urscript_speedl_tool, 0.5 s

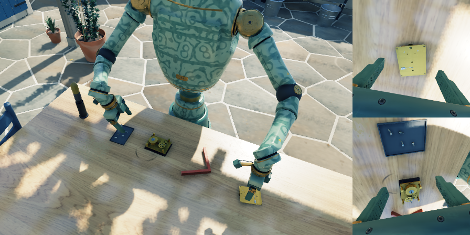R -204 850 780, 38 92 7, 18 -15 97, 90. L 325 900 492, 0 100 0, 41 0 91, 98. Base. Camera 983, 2 72 69, 100 -3 0

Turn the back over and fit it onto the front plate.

speedl(in_tool([0.000, 0.000, 0.000, 0.00, 0.00, 0.00]), a=5) # right
rq_move(47) # right
speedl(in_tool([-0.023, -0.002, 0.021, -0.01, 0.01, -0.02]), a=5) # left
rq_move(17) # left
set_base([0.000, 0.000, 0.000])
